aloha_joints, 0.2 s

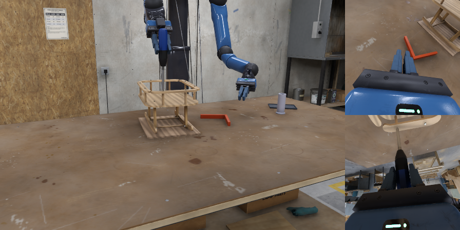R joints 10 61 42 8 -65 -14, 864 -321 350, 63 3 -78, -5 100 -1, 36. L joints 4 15 69 53 -47 112, 673 120 106, 66 -55 -51, -64 -77 0, 10. Torso joints 724. Base. Camera 1982 -561 406, -94 23 -26, 24 97 0
[0.064, 0.267, 1.208, 0.932, -0.828, 1.961, 0.11, 0.171, 1.071, 0.735, 0.146, -1.140, -0.236, 0.39, 0.724, 0.000, 0.000, 0.000]

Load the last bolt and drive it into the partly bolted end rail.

[0.064, 0.265, 1.211, 0.930, -0.828, 1.963, 0.11, 0.171, 1.068, 0.750, 0.146, -1.151, -0.234, 0.00, 0.724, 0.000, 0.000, 0.000]
